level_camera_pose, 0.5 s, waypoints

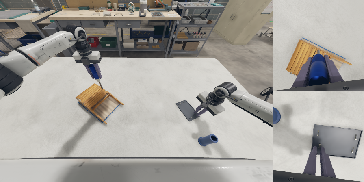R 415 583 264, 5 100 2, -35 0 94, 10. L -265 418 450, 0 100 0, 100 0 -1, 37. Base. Head 0 52. Camera 608, 0 79 62, 100 0 0
R604646316505600502465500594010 L434604362500600500600500499037 B500500500 E500500

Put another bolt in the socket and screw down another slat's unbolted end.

R603649316505600502465500594010 L434606362500600500600500499000 E500501
